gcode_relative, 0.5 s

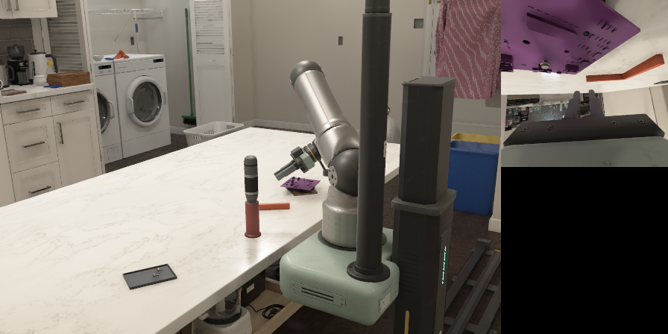R 476 -354 69, 62 60 -51, -69 72 0, 16. Base. Camera -466 1115 604, 56 -78 -28, -82 -58 -3

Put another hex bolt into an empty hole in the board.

G91 G1 X37.3 Y98.4 Z1.3 A-7.4 B7.7 C3.4 S15.8
